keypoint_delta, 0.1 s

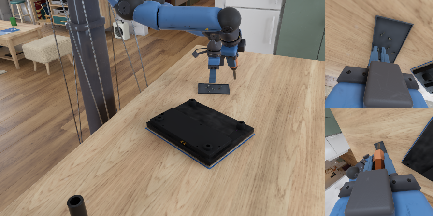R 250 404 992, 26 79 55, -33 61 -72, 31. L 218 598 1220, 0 100 0, -13 0 -99, 10. Base. Camera 638, -2 52 85, 100 4 0

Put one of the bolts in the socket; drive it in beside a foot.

R500499500489519477510481523 L499500500501501500501501500 B500500500
